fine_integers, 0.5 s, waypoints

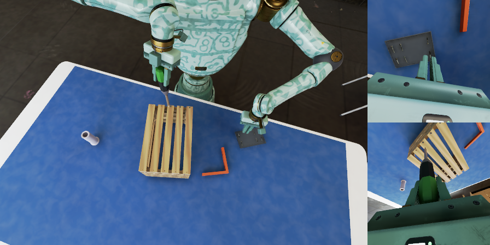R 383 -163 400, 28 -9 -95, 51 86 7, 34. L 440 239 92, 19 -4 -98, -18 -98 0, 7. Base. Camera 766 -79 910, -40 0 -92, -4 100 2
38283,-16300,40014,7707,27315,-175,3401,44027,23919,9165,30961,-2812,2953,724,0,0,0

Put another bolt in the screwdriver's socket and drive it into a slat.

37177,-18941,38814,8619,27195,-1237,2399,43545,23401,6165,31309,2177,587,862,-2,53,10
